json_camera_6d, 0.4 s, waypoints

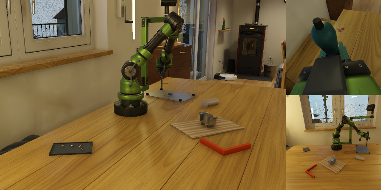R 119 -166 1964, -9 30 95, 100 -1 10, 35. Camera 1244, 1 -97 -26
{"arm": {"position": [0.119, -0.166, 1.964], "rotation": [-0.043, -0.955, 0.293, 0.995, -0.014, 0.098], "gripper": 0.035}}

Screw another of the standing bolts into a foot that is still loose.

{"arm": {"position": [0.120, -0.183, 1.930], "rotation": [-0.075, -0.954, 0.290, 0.987, -0.030, 0.157], "gripper": 0.000}}
